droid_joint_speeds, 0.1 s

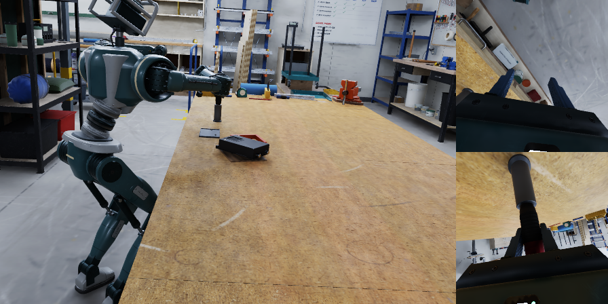R joints 83 10 -84 78 -144 67 -115, 653 31 143, 78 14 -62, -17 98 0, 33. L joints 107 58 -100 107 -81 91 -132, 440 270 142, 0 0 -100, 0 100 0, 70. Torso joints 276. Base. Camera -909 -1507 511, 70 65 -30, 69 -72 6

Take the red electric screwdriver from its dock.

[0.10, 0.00, 0.06, 0.00, 0.11, 0.07, -0.07, 1.00, -0.13, -0.15, -0.02, 0.10, -0.08, -0.15, 0.24, 0.36, 0.000, 0.000, 0.000, 0.00]
